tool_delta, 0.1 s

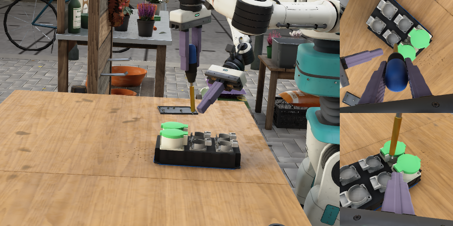R 127 467 1710, -54 59 -60, -74 0 67, 0. L 78 317 1644, 6 99 13, -69 13 -72, 36. Base. Camera 1363, 2 27 96, 100 -6 0

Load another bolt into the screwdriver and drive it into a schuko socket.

R479528492499518500524 L478476506498499507490 B500500500
